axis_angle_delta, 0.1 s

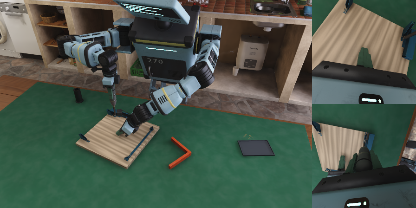R 427 -195 165, 0 -4 -100, -98 -17 0, 35. L 555 -117 29, 0 -67 -74, -100 0 -1, 0. Base. Camera 1361 321 889, -76 -23 -60, -28 96 -1

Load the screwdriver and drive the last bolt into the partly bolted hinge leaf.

right position: 0.0 -0.1 -0.3; gripper: 2.5
left position: -0.1 0.0 -0.3; rotation: 0.90 0.37 -0.23 0.3
base: 0.0 0.0 0.0
